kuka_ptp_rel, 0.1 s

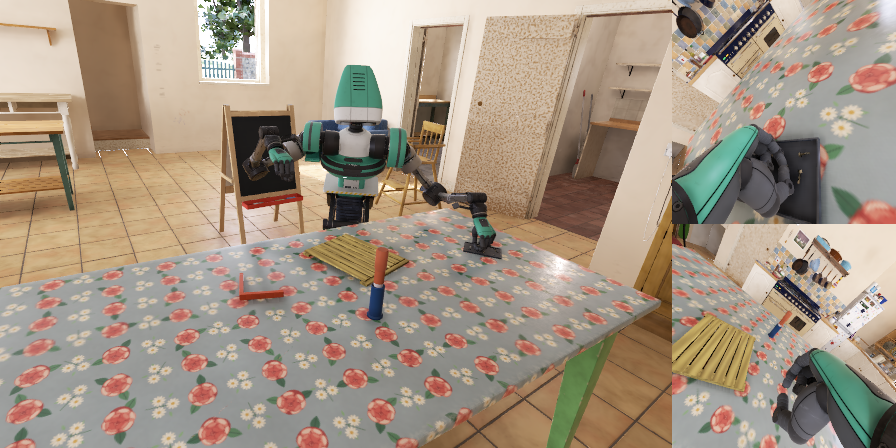R joints 53 54 -11 113 75 -79 -1, 552 -241 1009, 21 15 -97, 79 55 25, 1, tips 18 35 106, 18 59 108, 6 44 74, -10 40 66, -21 39 59. L joints 8 41 28 97 42 -72 -3, 487 542 758, 0 0 -100, -97 -24 0, 0, tips 18 -40 105, 19 -53 107, 6 -44 67, -10 -42 60, -21 -41 54. Torso joints 169. Base. Camera 1931 0 1424, -92 -3 -38, -6 100 6

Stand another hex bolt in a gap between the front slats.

L: PTP_REL {A1 0.13, A2 0.15, A3 0.01, A4 0.13, A5 0.05, A6 -0.27, A7 0.13}
